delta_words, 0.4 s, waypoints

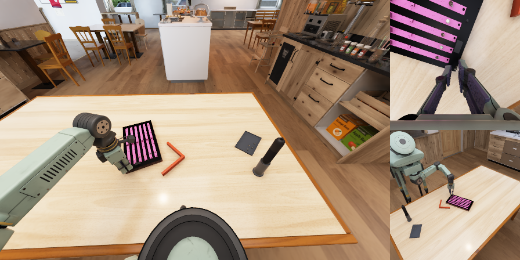R -302 510 285, 0 100 1, 67 0 -74, 15. Base. Head -2 45. Camera 558, 0 71 71, 100 0 0

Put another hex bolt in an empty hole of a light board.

R left 3 down 2 near 4 tipaway 9 cw 19 tipright 13
